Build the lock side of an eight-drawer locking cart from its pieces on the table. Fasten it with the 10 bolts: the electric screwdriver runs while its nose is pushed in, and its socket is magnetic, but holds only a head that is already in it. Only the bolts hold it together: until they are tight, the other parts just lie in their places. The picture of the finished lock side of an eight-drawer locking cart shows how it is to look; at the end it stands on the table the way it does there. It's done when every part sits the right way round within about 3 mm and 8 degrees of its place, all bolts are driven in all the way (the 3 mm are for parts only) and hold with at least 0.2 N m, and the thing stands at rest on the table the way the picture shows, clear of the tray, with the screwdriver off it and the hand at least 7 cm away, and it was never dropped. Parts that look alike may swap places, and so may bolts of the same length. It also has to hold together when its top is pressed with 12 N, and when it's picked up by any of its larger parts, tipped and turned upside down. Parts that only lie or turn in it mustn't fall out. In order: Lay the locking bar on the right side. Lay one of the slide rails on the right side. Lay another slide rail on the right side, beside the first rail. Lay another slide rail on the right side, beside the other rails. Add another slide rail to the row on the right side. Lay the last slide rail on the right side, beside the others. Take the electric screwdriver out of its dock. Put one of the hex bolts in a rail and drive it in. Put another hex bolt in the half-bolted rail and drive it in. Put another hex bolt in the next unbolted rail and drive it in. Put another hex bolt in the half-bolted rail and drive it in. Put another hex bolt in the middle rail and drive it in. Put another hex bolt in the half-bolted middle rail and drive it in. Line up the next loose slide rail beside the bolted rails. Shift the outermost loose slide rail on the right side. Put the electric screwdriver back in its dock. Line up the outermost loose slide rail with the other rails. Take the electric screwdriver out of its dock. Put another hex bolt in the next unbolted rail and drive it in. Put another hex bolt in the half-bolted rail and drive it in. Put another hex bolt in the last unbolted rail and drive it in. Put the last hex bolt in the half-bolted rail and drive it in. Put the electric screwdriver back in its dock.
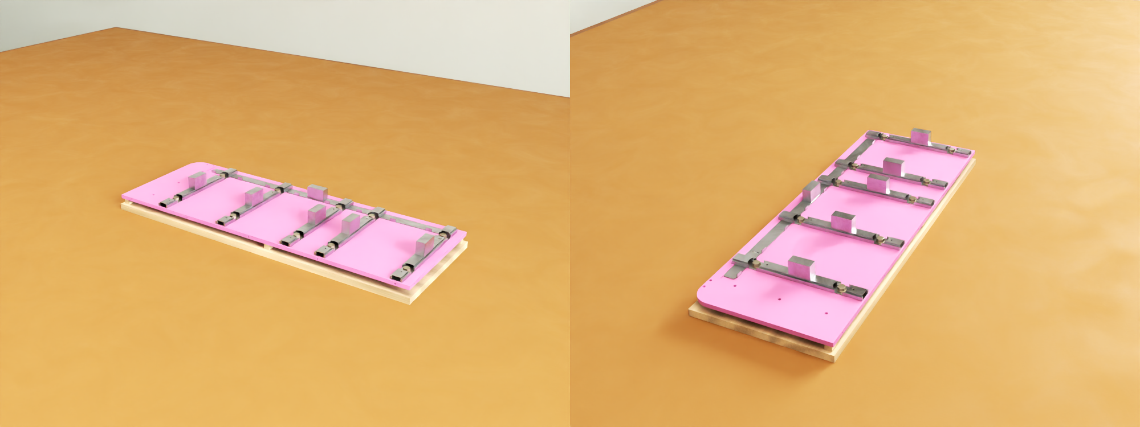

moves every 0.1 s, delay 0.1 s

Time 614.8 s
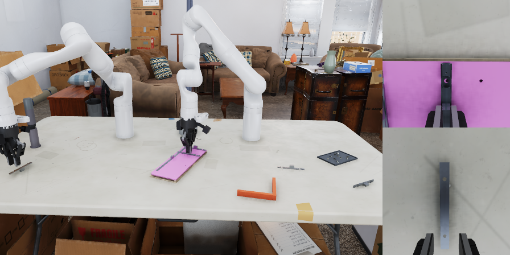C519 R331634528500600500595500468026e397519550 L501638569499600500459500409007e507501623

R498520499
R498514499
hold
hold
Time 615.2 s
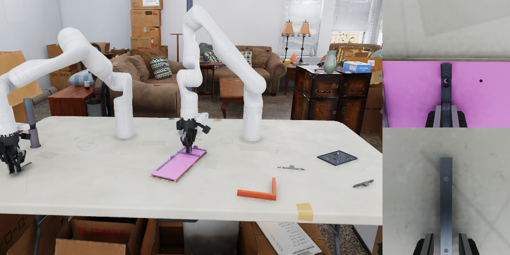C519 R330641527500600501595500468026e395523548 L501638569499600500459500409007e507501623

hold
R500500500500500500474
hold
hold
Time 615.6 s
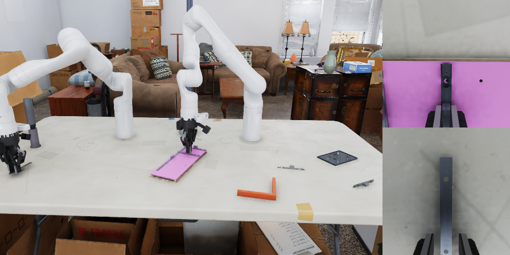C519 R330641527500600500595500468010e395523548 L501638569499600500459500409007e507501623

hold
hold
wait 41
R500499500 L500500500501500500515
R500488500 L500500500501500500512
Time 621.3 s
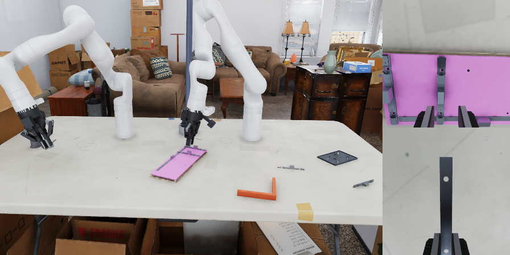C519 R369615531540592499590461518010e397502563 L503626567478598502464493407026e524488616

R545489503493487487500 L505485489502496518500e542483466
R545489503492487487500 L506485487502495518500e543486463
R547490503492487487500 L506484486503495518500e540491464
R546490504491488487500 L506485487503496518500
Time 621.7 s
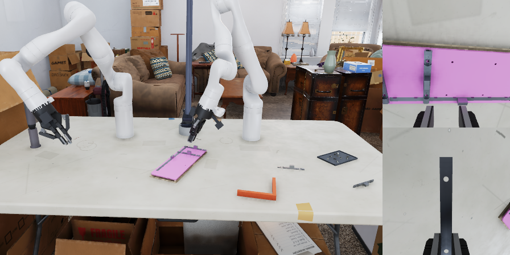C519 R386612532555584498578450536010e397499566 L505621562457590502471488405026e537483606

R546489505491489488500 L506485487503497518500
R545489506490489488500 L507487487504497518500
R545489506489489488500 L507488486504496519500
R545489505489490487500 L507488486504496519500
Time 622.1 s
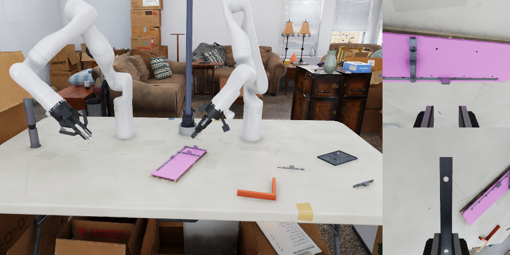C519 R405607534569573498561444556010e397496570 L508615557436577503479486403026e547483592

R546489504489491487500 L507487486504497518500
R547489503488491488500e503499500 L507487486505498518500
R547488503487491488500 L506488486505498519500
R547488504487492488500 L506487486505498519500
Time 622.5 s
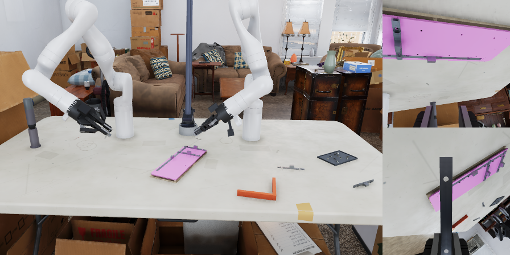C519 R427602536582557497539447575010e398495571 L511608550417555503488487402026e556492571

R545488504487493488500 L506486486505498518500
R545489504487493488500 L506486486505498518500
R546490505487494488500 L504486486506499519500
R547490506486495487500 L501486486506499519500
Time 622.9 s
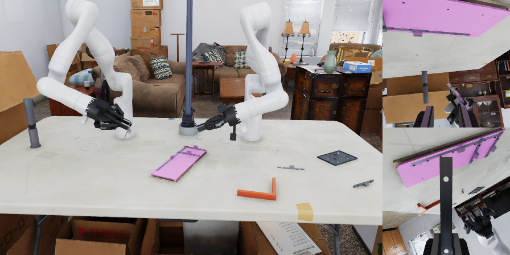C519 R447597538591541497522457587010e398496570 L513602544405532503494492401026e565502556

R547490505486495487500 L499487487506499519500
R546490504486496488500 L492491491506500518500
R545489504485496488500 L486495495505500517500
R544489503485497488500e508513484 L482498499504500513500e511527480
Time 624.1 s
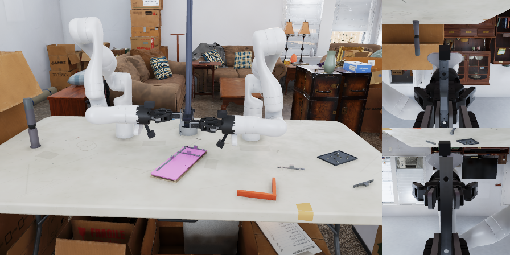C519 R492589541600500496504500600010e406512554 L506597540400499504496499400026e573520541

hold
L500500500
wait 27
L494500501500500499500
L486500503
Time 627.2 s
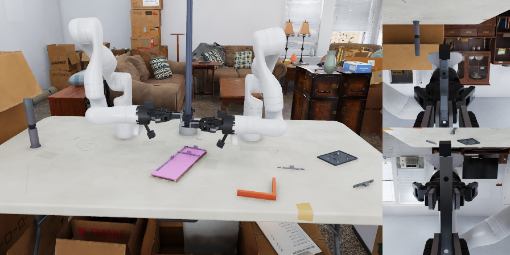C519 R491589541600500496504500600010e406511554 L506598540400500504496500400026e573520541

L482500504500500499500
L484501502
L490500501
hold
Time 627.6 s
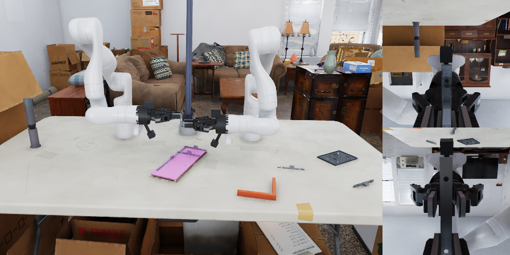C519 R491589541600500496504500600010e406511554 L499598541400501504496500400026e569519542

L499500500
L500500500500500500474
hold
L500500500
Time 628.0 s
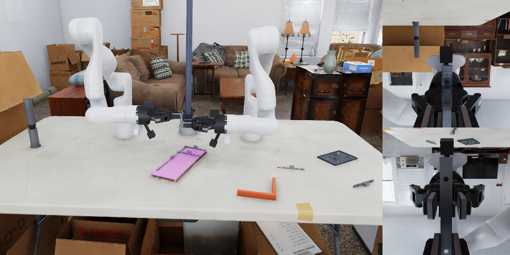C519 R491589541600500496504500600010e406511554 L498598541400501504496500400018e568519542

hold
hold
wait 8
R500499499500500500514
R500499499500500500509
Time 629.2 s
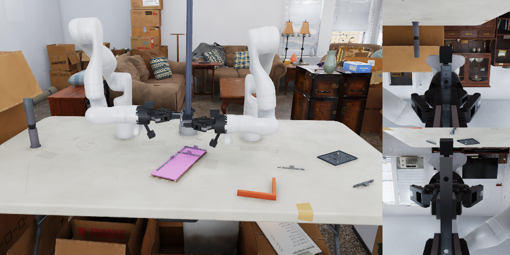C519 R491589541600500496504500600010e406511554 L498598541400501503497500400007e568519542

hold
hold
hold
hold
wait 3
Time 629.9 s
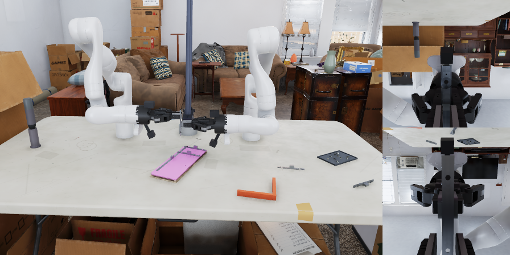C519 R491589540600500496504500600020e406511554 L498598541400501504496500400007e568519542

hold
R493501501
R481501501
R473502500497500503500
R476501500492499508500
R480501501489499513507 L503502501500500499500
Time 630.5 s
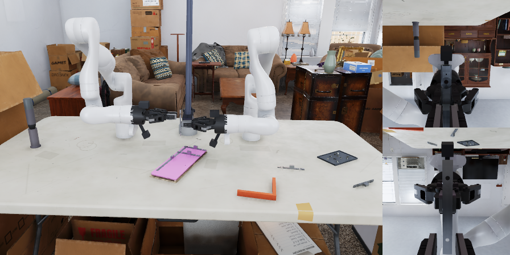C519 R483590541600503496504503600019e401508557 L498598541400501503497500400007e568519542

R481502501488498515500 L509504502499500497500
R480503501488498515500 L510507505498500493500
R480503500488497515500 L506510508496500487500
R480503501488496515500 L500512511495501483500
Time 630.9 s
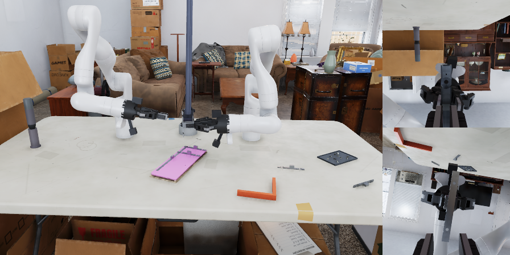C519 R476591541598520496500519598026e402499566 L501599542400506503497498400007e569517544

R480503501488495515500 L499512510494501481500
R480504501488495515500 L498513510495501481500
R481504502488494514500 L498513511495502481500
R480504502489494515500 L497513511495502480500
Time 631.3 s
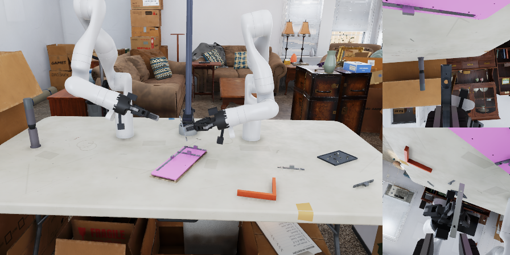C519 R467592541592539496489535593026e405490577 L501605546405530503494492400007e562504555

R480503501490493515500 L497512510495502480500
R479503501490493515500 L497511510495502480500
R479504501490492515500 L498512510495503481500
R479504501490492515500 L497511509495503481500
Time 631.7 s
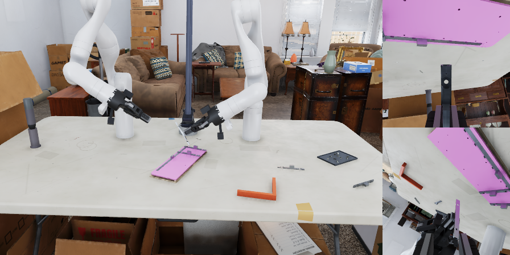C519 R459594542582557497472545585026e408483587 L500610551417555503488488401007e554492572

R479504501491491515500 L497512509495503480500e483483542
R480503502491490515500 L497512510496503480500
R480503502492490514500 L499513511496504480500
R480503501492490514500 L499513509496504481500e481494533
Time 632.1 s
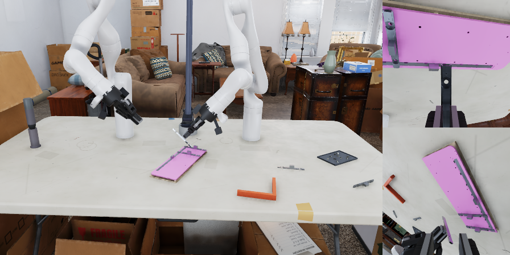C519 R450595542569572497452549573026e411479595 L499615555435576503480486403007e548484589

R479503501493490515500 L499513508496504481500e470500534
R480502501494489515500 L499514508497504481500e460506535
R480504501494488515500 L499515508497504480500e454513536
R480504501494488515500 L499516507498505480500e452518534
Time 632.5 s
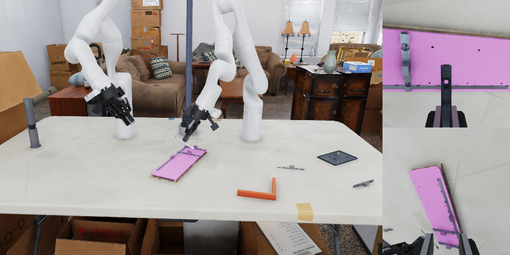C519 R441596543553585498432544559026e414476601 L498620558457590502471488405007e537484602

R479504501495488515500 L499516506498505480500
R479503501496488515500 L500517505498505480500
R479502502497488515500 L500518504499505481500e462525519
R480502502497487514500 L501519502500504484500
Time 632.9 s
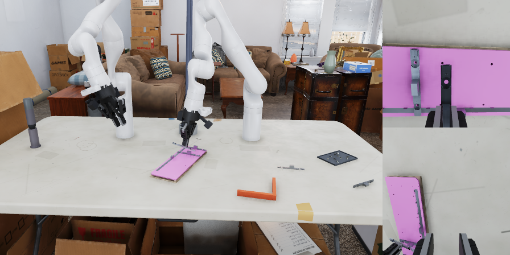C519 R431598543533595499414530540026e417475607 L498627561487599500461495408007e515494617

R479503501498487514500 L502520500500502490500
R480503502499487514500 L502516500500501495500
R481503503499487515500 L501509500
R482503502499488513500 L500502500
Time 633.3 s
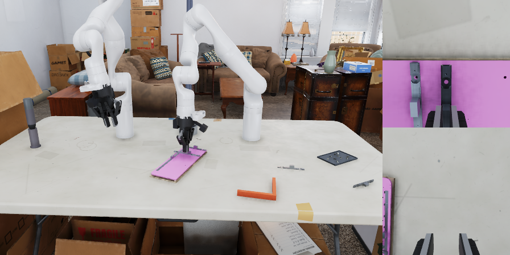C519 R422599544513599500403513522026e419474608 L498634561500600500458500409007e508501617

R486503502500490511500
R491502501501494507500
hold
hold
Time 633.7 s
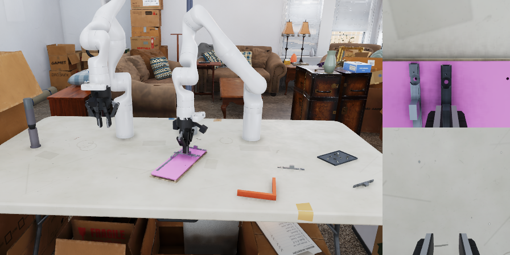C519 R417599544501600500401501510026e420474608 L498634561500600500458500409007e508501617

R500500501
hold
hold
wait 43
L500503500
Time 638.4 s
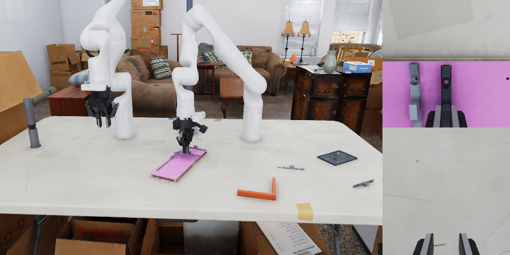C519 R417599544500600501401500510026e420474608 L498634561500600500458500409007e508501617

L500505500
L500507500
L500506500500499501500
L500505500
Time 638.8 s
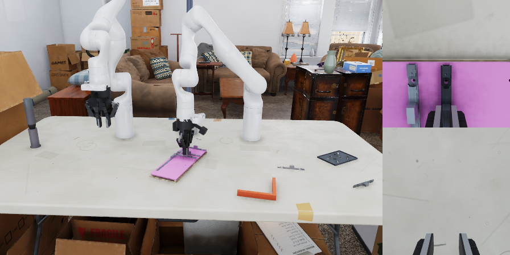C519 R417599544500600501401500510026e420474608 L498637561500600500459500409007e507502616

L501502500
L500501500
hold
hold
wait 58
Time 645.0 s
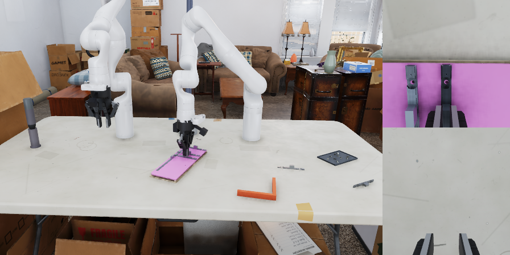C519 R417599544500600501401500510026e420474608 L498637561500600500459500409007e507502616

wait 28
L500501500501500500514
L500501500501500500512
hold
hold
hold
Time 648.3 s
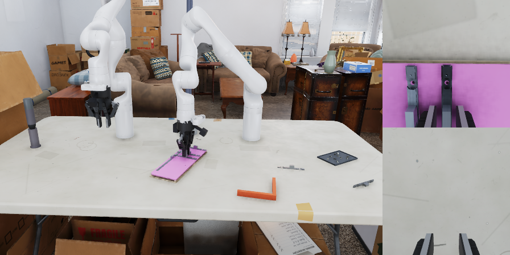C519 R417599544500600501401500510026e420474608 L498638561500600501459501409019e506502615

hold
hold
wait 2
L500492500
L501480499500500500507
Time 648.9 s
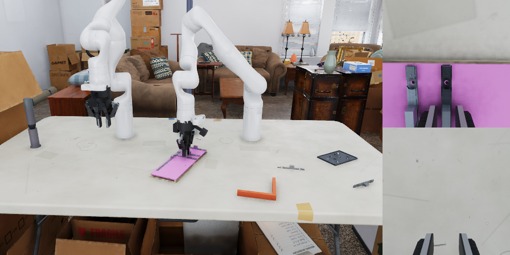C519 R417599544500600501401500510026e420474608 L498637561500600501459501409019e507502615

L512474497
L531476494500498500500
L545483493500497500500
L550489491500497500500
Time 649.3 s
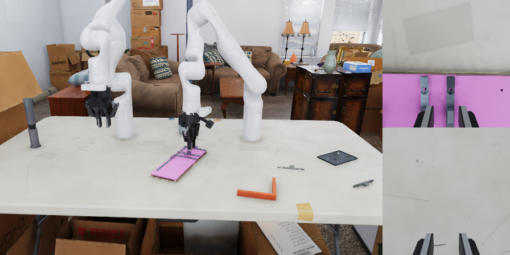C519 R417599544500600501401500510026e420474608 L507628559499600501460500408026e513496617

L552496492500497500500
L554499490500497500500e519490483
L554500492500497499500
L553499493500497499500
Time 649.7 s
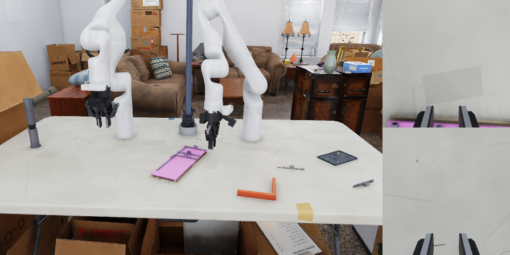C519 R417599544500600501401500510026e420474608 L529626556499600501464500407026e523489610

L553498492500497500500
L553497491500497500500
L553497491500497499500
L555497492500497499500
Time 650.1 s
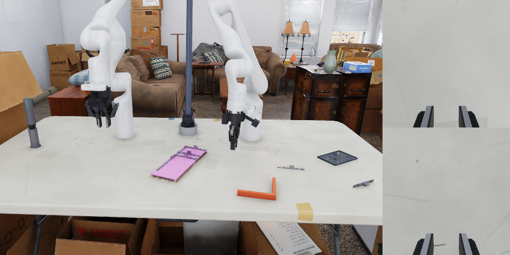C519 R417599544500600501401500510026e420474608 L551625553499600501468500405026e534486601

L556497491499496499500
L555497491500496499500
L553498491500497500500e522501476
L553499491500497500500
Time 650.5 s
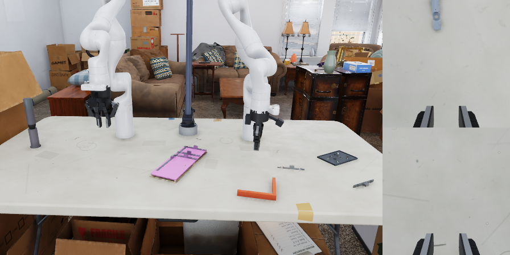C519 R417599544500600501401500510026e420474608 L574624549499600500473500404026e544484592

L553500492500497500500
L553499489500497499500
L551504490500497499500
L547514492500497500500
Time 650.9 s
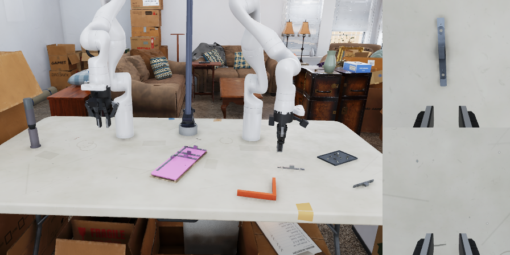C519 R417599544500600501401500510026e420474608 L597624545499600500477500403026e555486582

L535522495
L517525498499498500500
L503519501
L500509501
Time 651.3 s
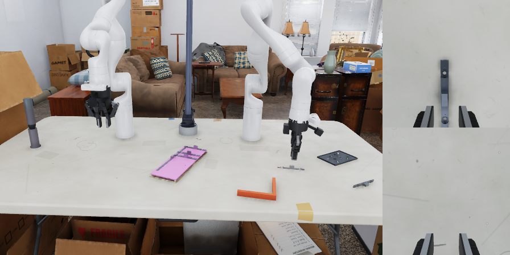C519 R417599544500600501401500510026e420474608 L609633543499600500480500402026e565491569

hold
hold
hold
hold
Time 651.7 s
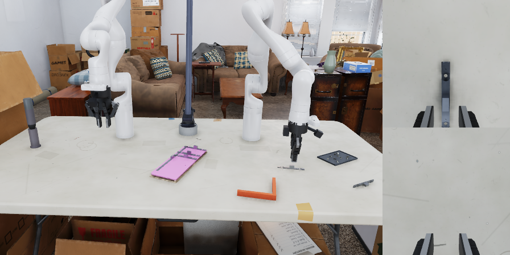C519 R417599544500600501401500510026e420474608 L609634543499600500480500402026e566492567

hold
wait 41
L499506500
L499514501
L500519503
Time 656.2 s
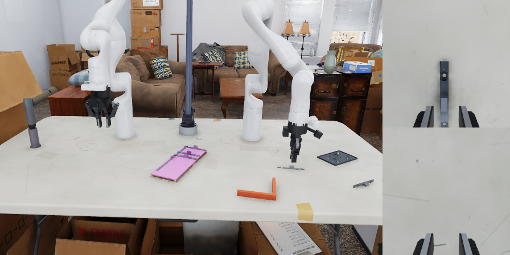C519 R417599544500600501401500510026e420474608 L608636544499600500480500402026e567493566

L501518502e504510487
L501513502
hold
hold
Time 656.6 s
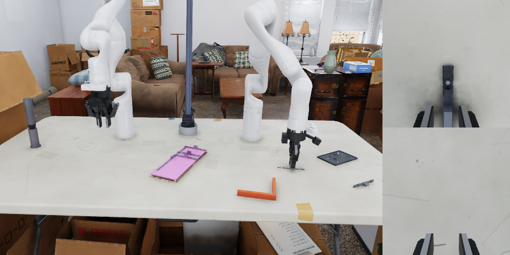C519 R417599544500600501401500510026e420474608 L609642544499600500480500402026e568497561

L500499499500500500474
hold
hold
hold
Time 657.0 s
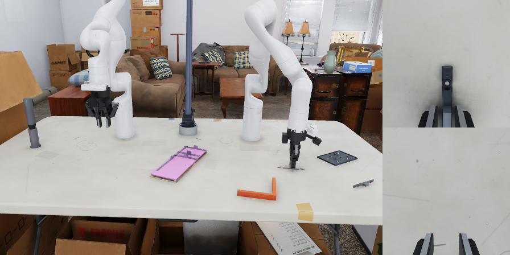C519 R417599544500600501401500510026e420474608 L609642544499600500480500402007e568497562

L500501501
hold
hold
hold
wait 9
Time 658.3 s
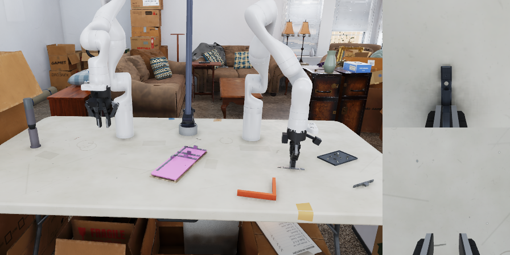C519 R417599544500600501401500510026e420474608 L609642544499600500480500402007e568496562

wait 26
L500500500
R501500497500499498500 L499490500
R501501493499499495500 L499477500
R500501489499499491500 L491465498500501500500
R500501485499499487500 L481461500500502500500
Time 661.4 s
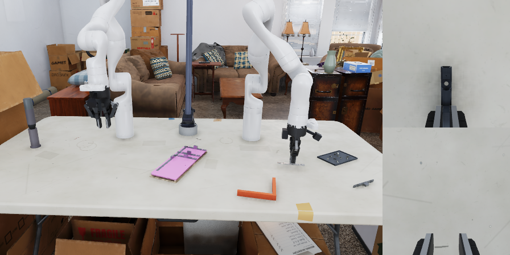C519 R417600542505600500401505509026e420474607 L608635544499600499480499402007e567494565

R500500481499498484500 L467468500500503499500
R500501480499498483500 L457481501501503499500
R500500479499499483500 L449493502501503500500
R500501479499499483500 L446497501500503500500
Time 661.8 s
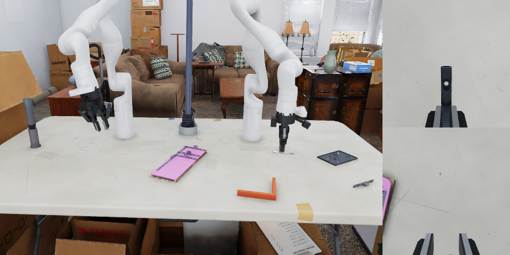C519 R418600535526596499404526507027e413477599 L593624544500600500476499403007e556486580

R500500480498498483500e479514473 L444499501500503500500
R500500482498498484500 L444499501500503500500e468502521
R500500485499499487500 L445500501500503501500
R500500489499500490500 L445501500500503501500
